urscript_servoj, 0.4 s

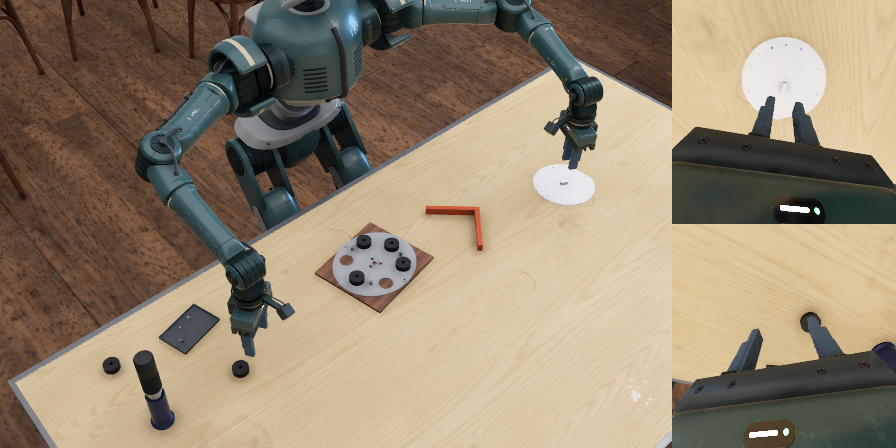R joints 101 66 -121 73 -79 71 -30, 476 -504 74, 0 0 -100, 56 -83 0, 64. L joints 90 53 -102 68 -86 79 -101, 541 408 83, -1 0 -100, -90 44 1, 26. Torso joints 342. Base. Camera 1399 -1004 1432, -56 43 -71, 63 77 -2
servoj([1.7596, 1.1588, -2.1065, 1.2808, -1.3822, 1.2471, -0.5280]) # right
rq_move(107) # right
servoj([1.5640, 0.9222, -1.7860, 1.1898, -1.4932, 1.3702, -1.7634]) # left
rq_move(195) # left
set_torso([0.342])
set_base([0.000, 0.000, 0.0000])

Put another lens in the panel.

servoj([1.6681, 1.1247, -2.0821, 1.0619, -1.3123, 1.2249, -0.6442]) # right
